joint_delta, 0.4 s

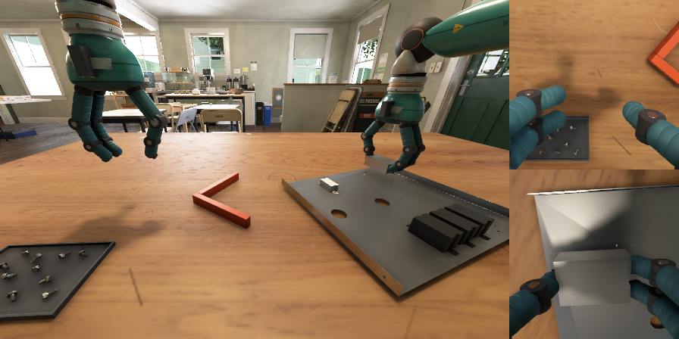R joints 89 63 -65 75 -94 85 12, 598 -306 56, 0 0 -100, -94 -34 0, 52, tips 0 -34 145, 12 34 147, -12 34 147. L joints 98 70 -69 112 -88 88 -26, 471 200 123, 0 0 -100, 0 -100 0, 47, tips 0 33 145, 12 -31 147, -12 -31 147. Torso joints 409. Base. Head 0 24. Camera 192 0 212, 91 0 -41, 0 -100 0

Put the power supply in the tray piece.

R494497498499496493500485t500510498i500492499m500492499 L500500500501500500500501t500500500i500500500m500500500 B500500500 E500500
